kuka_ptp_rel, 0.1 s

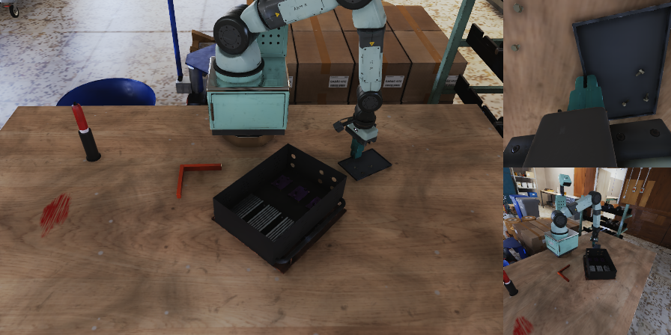R joints -67 56 3 114 -13 10 -37, 145 358 15, 0 0 -100, 88 48 0, 3. Camera 1176 1 897, -74 1 -67, 1 100 0

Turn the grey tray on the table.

PTP_REL {A1 -0.07, A2 0.14, A3 -0.07, A4 -0.64, A5 0.93, A6 0.82, A7 0.95}
GRIP(0.0)
